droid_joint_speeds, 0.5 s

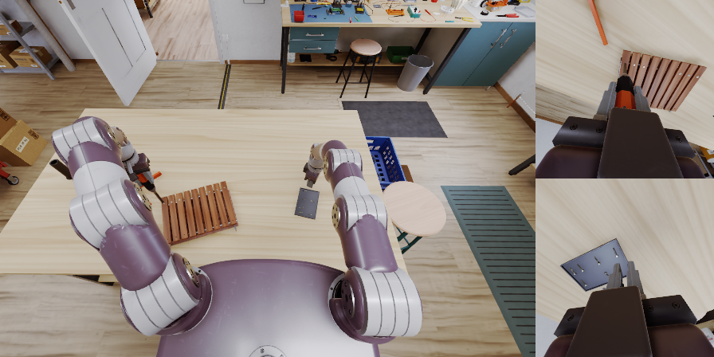R joints 0 93 -3 49 0 41 -62, 582 -184 824, -1 0 -100, 89 -46 -1, 12. L joints 35 54 20 62 0 45 -16, 474 479 988, -1 -1 -100, 33 -94 0, 31. Torso joints 851. Base. Camera 16 4 1714, 55 1 -83, 2 -100 0

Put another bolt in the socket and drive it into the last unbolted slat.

[0.00, 0.00, 0.00, 0.00, 0.00, 0.00, 0.00, 0.87, 0.00, 0.02, 0.00, -0.01, 0.00, -0.01, 0.00, 1.00, 0.000, 0.000, 0.000, 0.000]
